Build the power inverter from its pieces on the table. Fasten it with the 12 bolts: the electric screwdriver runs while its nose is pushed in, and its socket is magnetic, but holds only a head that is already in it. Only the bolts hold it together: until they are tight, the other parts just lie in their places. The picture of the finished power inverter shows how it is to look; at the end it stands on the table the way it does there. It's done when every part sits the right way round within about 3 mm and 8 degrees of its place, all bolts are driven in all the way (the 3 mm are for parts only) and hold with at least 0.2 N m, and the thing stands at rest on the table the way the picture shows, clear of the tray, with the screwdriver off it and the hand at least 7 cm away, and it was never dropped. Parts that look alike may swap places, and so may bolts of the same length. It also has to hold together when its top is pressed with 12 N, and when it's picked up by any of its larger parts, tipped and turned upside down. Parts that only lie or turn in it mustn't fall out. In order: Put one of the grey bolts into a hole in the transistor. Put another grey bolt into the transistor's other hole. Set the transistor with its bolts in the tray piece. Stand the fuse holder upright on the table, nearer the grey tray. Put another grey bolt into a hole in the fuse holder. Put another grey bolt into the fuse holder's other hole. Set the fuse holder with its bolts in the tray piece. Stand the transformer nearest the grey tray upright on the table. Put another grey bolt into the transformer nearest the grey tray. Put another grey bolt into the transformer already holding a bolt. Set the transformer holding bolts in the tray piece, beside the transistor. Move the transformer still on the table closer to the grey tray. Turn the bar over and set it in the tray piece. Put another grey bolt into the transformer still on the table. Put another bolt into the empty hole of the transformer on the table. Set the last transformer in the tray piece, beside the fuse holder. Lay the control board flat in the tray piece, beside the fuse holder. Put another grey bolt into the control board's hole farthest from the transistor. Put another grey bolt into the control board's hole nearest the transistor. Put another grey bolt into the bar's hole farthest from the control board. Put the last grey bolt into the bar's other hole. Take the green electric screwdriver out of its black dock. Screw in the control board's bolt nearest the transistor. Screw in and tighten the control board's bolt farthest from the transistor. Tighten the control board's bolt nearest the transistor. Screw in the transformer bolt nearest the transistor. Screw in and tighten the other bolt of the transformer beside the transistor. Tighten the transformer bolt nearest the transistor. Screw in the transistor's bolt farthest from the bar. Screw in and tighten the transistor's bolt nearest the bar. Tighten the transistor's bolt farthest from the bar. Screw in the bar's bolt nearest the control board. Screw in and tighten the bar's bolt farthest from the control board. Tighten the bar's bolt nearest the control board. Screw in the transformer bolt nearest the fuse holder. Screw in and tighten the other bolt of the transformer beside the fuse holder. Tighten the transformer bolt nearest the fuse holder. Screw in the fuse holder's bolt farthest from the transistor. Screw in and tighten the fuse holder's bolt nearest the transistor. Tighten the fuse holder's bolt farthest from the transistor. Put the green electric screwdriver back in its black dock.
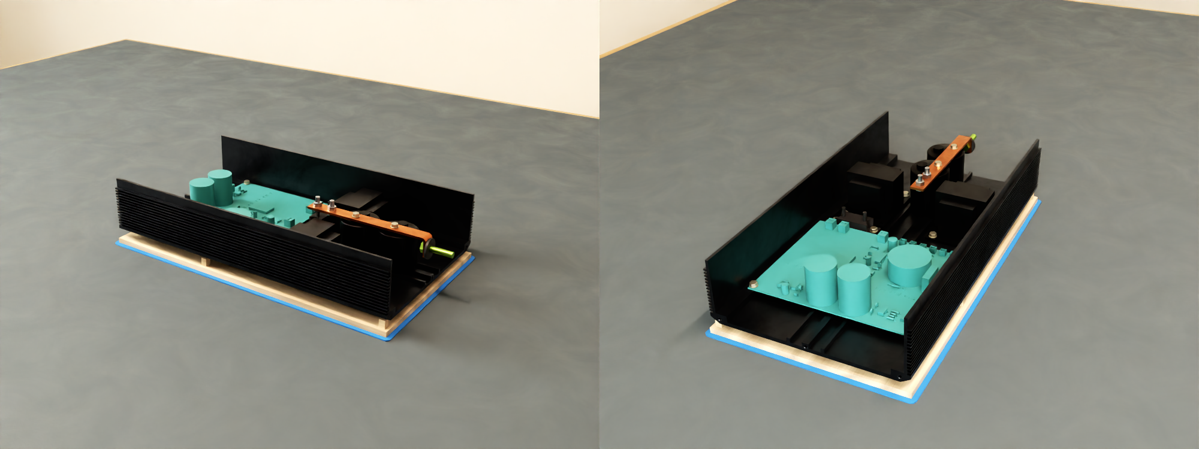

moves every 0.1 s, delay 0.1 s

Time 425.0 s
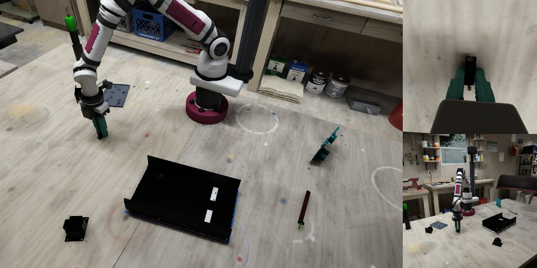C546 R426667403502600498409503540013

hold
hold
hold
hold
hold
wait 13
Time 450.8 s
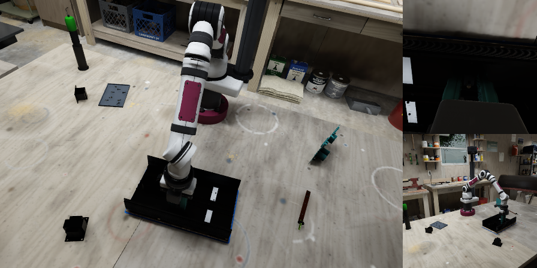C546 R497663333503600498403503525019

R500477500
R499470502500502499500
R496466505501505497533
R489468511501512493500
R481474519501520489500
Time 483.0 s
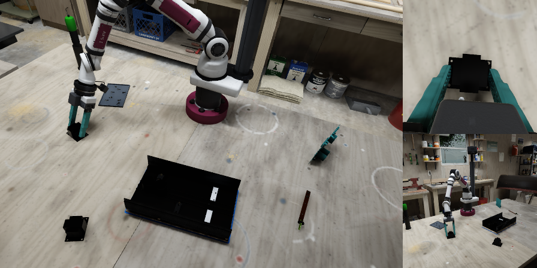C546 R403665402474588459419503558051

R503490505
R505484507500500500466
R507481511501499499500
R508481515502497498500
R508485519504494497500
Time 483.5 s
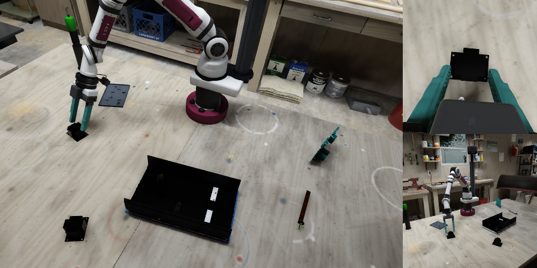C546 R406657406475588460418503557040

R509491523507492495500
R509495526511490494500
R509498528514489493500
R509500530518488493500
R509500531521487494500
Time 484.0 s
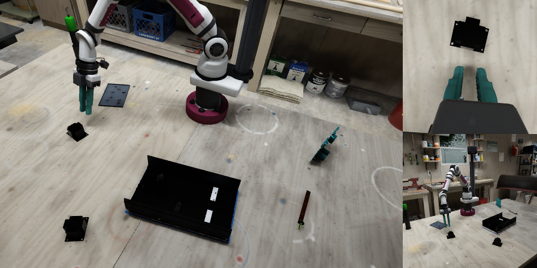C546 R411653419489595472410502543017

R508500531524487495500
R507501531526487495500
R507502531529487496500
R507502531531486498500
R507502530532484499500
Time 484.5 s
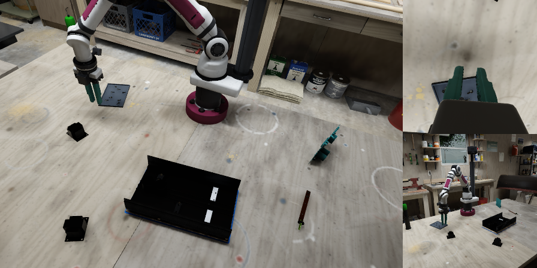C546 R416654435500599516402497520017

R506502530533483500500
R506502530533482501500
R506502530532480502500
R506503529531479503500
R505504528528477503500
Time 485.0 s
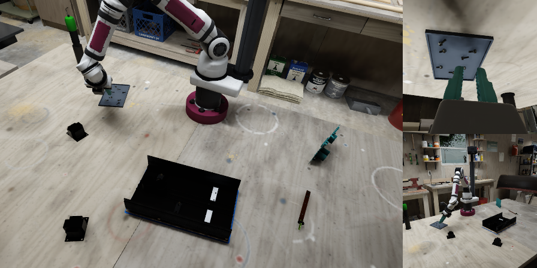C546 R420656451486575565401496484017

R505505527523477503500
R506506526518477502500
R506507524513479502500
R506508522507483503500
R505507517502487502500
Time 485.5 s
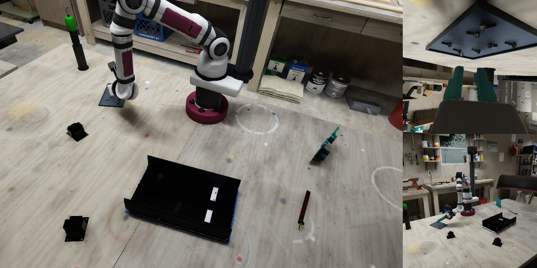C546 R423659465455549575415503447017

R503505512500492501500
R502503507500496501500
hold
hold
hold
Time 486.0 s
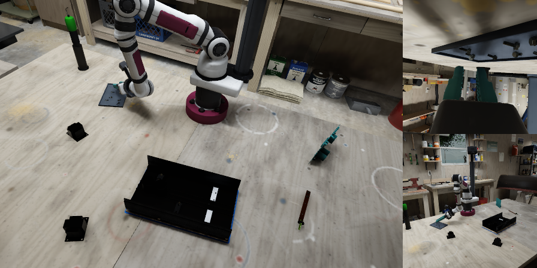C546 R425661470446548570421502438017

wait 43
R500500500500500500496
R499501501
R497502503
R495504505
R494505506
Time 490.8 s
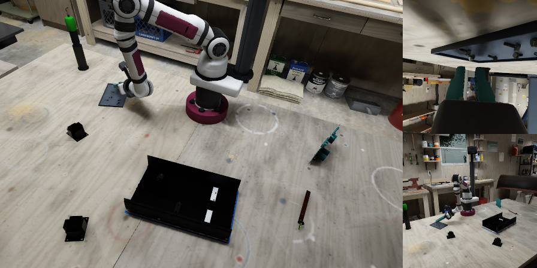C546 R424661471446548570421502438013

R494506507
R495506507
R496506505
R496504503
R498503502
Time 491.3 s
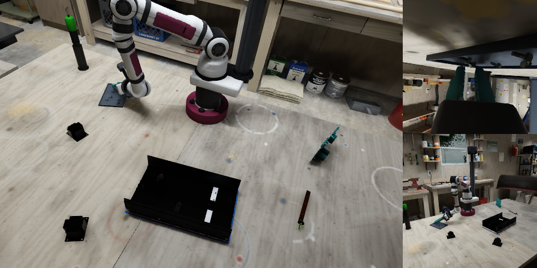C546 R421665474446548570421502438013

hold
R500501500
R500500500500500500487
hold
R500500500
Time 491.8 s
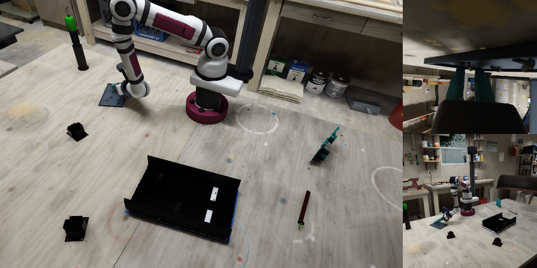C546 R421665475446548570421502438012

hold
hold
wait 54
R500498500499500500500
R500495499
R499491494495502503500
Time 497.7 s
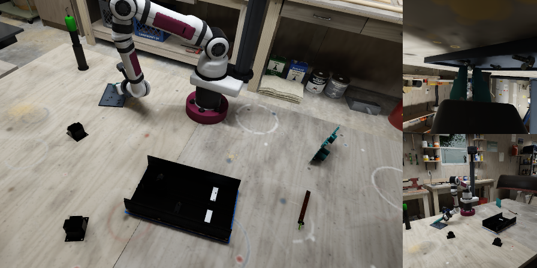C546 R421664474446548569421501438006

R498487488490505508500
R497486480483509513500
R496487473477512516500
R495488468473515518500
R494488466470517519500
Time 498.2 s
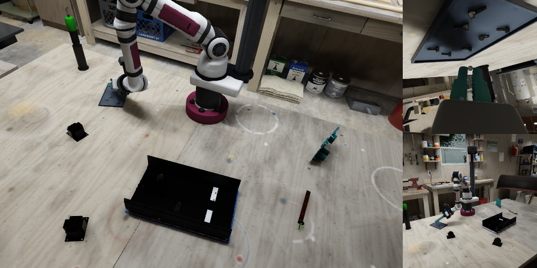C546 R419658463445556562416463459006

R494489465469519518500
R495491465470520517500
R495491464470521516500
R495491463470522516500
R495493463470523514500
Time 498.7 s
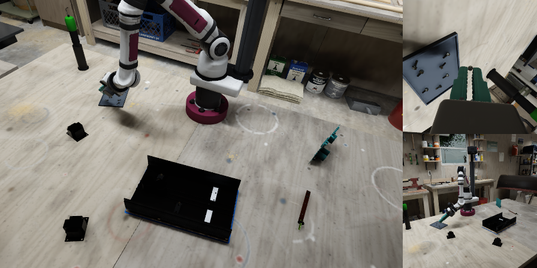C546 R416653443445568548431431519006

R495494463470524513500
R495494464471525512500
R494495464472526511500
R494497463472527510500
R495497463473528509500
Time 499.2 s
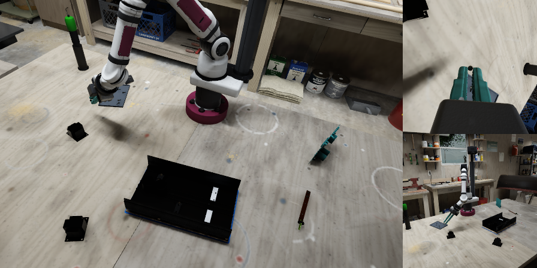C546 R412649423448578536470444578006

R495498462474529509500
R495499462475531508500
R495500462476531507500
R495501462477531506500
R495507465479530505500
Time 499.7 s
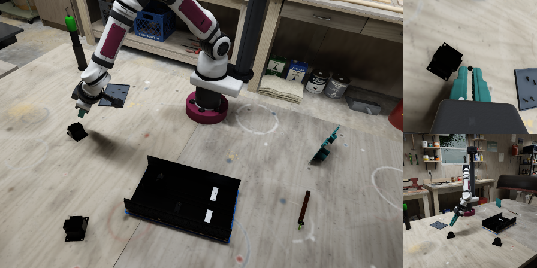C546 R409648403454584528527483595006

R496512469482527504500
R497520477486520503500
R498525485491513502500
R499524493495506501500
R500518498
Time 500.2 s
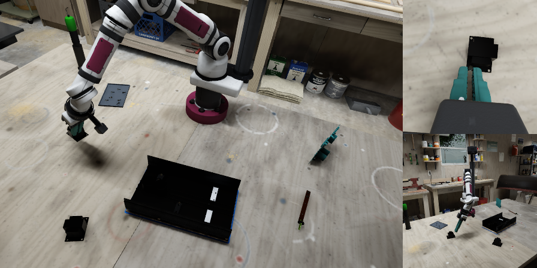C546 R407658393459588524557504582006

R500510500
hold
hold
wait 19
R500501500
R500503501
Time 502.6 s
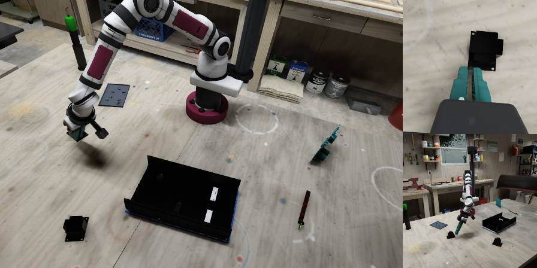C546 R407661393459588524557505582006

R499506502
R499508502
R498508502
R499508502
R499506501499500501500
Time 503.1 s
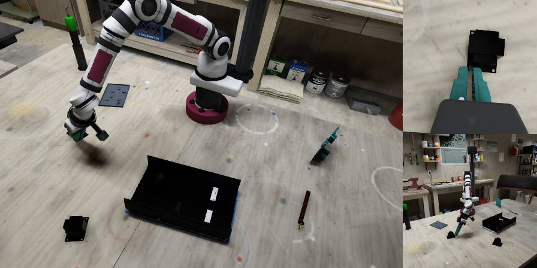C546 R407664394459588524557505582006

hold
R500501500
R500501500
hold
R500501500
R500502499
hold
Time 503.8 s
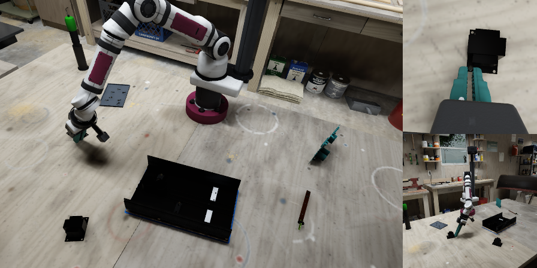C546 R406665394458588523557506582006

R500502499
R501502500
hold
R502502501500500499500
hold
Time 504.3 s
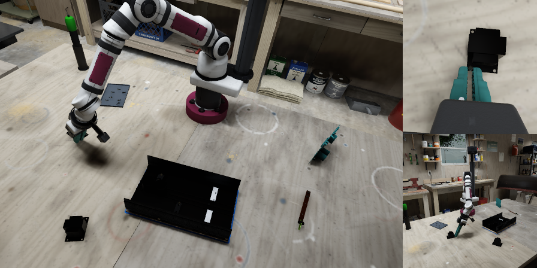C546 R407665394458587523557506582006

R501502500
R500502499
hold
R500500500499500498500
R500500500496500495500
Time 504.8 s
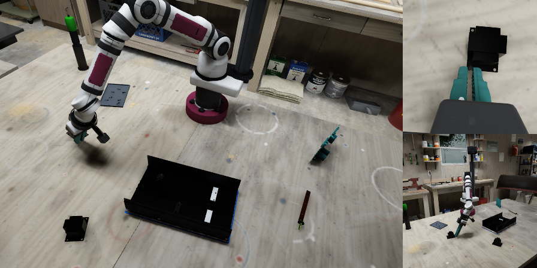C546 R407666393459588523557505582006

R499500501495500493500
R499500500495500493500
R499500500496500495500
hold
hold
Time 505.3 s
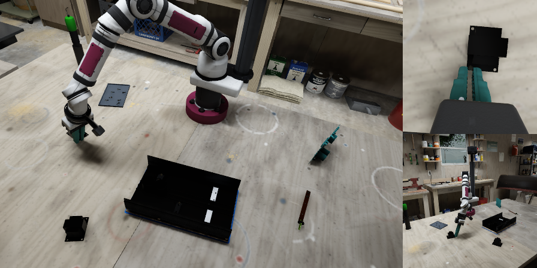C546 R407666394468593516558506581006

R499501500500500500500
hold
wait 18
R499500500
R499500500500500500514
R499500500500500500504
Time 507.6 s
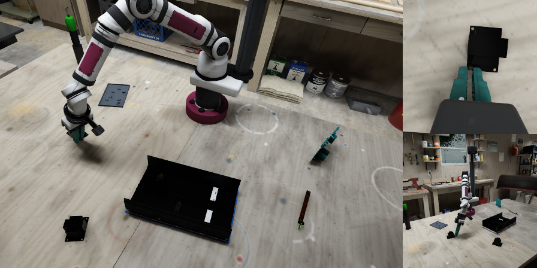C546 R407666394469594516558505581006

hold
R500500500
hold
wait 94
R500499500
R500497500
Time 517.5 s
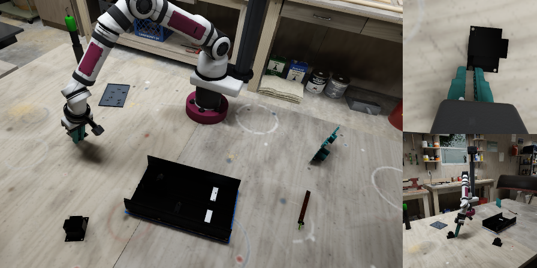C546 R406665394468594516558505581010

R500493501
R500485501
R500478502501499499507
R502473507504497497500
R504473514508495494500
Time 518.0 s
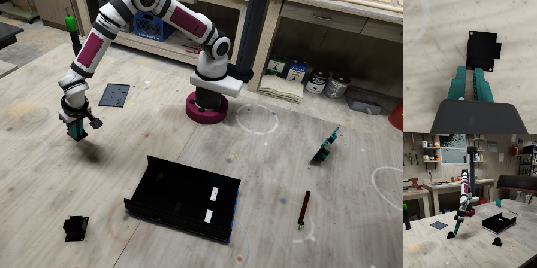C546 R407656395470594517556503583017

R506480525513491488500
R508488534517487483500
R510494539519484479500
R511498541518483476500
R511501543516484473500
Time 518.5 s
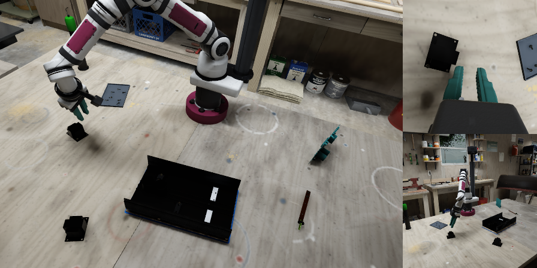C546 R412650412492592538529466589017

R510503542514485471500
R510505540510486470500
R511506540507488470500
R510506539504489470500
R510507537502490470500
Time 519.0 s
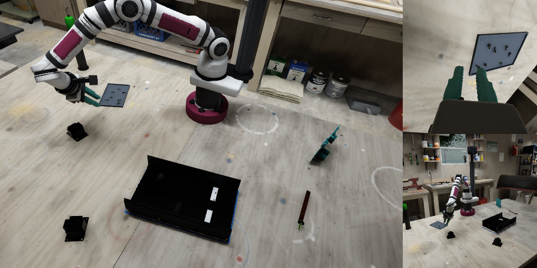C546 R417653433528580553482450585017

R510508536500491470500
R509508534497492471500
R508509531495494473500
R507509529494495474500
R507509526493496477500
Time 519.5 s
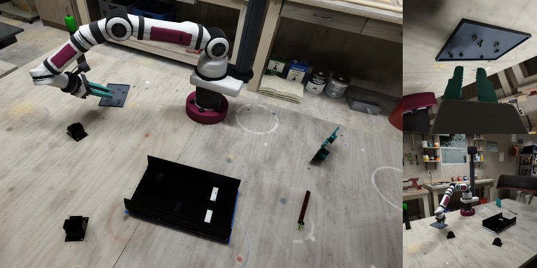C546 R422657450558562553451475583017

R506508524493497479500
R505507520494498483500
R504506515495499487500
R502504510496499491500
R502503506497499495500
